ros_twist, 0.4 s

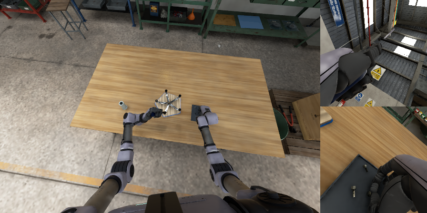R 457 -384 1, 0 0 -100, 96 -28 0, 0, tips 15 40 107, 21 52 109, 5 45 63, -12 43 56, -28 40 51. L 366 -31 302, -62 -71 34, -71 31 -63, 0, tips 66 -94 79, 21 -43 76, 5 -41 74, -11 -38 72, -28 -44 73. Base. Camera 215 -7 890, 36 -4 -93, -12 -99 0

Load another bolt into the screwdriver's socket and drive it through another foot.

right_twist: {linear: {x: -0.001, y: 0.000, z: 0.006}, angular: {x: 0.00, y: 0.00, z: 0.00}}
right_gripper: {position: 0.000}
right_thumb: {thumb_x: 0.000, thumb_y: 0.000, thumb_z: 0.000}
right_index: {index_x: 0.000, index_y: 0.000, index_z: 0.000}
right_middle: {middle_x: 0.000, middle_y: 0.000, middle_z: 0.000}
right_ring: {ring_x: 0.000, ring_y: 0.000, ring_z: 0.000}
right_little: {little_x: 0.000, little_y: 0.000, little_z: 0.000}
left_twist: {linear: {x: -0.001, y: -0.001, z: 0.001}, angular: {x: 0.00, y: 0.00, z: 0.00}}
left_gripper: {position: 0.000}
left_thumb: {thumb_x: 0.000, thumb_y: 0.000, thumb_z: 0.000}
left_index: {index_x: 0.000, index_y: 0.000, index_z: 0.000}
left_middle: {middle_x: 0.000, middle_y: 0.000, middle_z: 0.000}
left_ring: {ring_x: 0.000, ring_y: 0.000, ring_z: 0.000}
left_little: {little_x: 0.000, little_y: 0.000, little_z: 0.000}
cmd_vel: {linear: {x: 0.000, y: 0.000}, angular: {z: 0.000}}
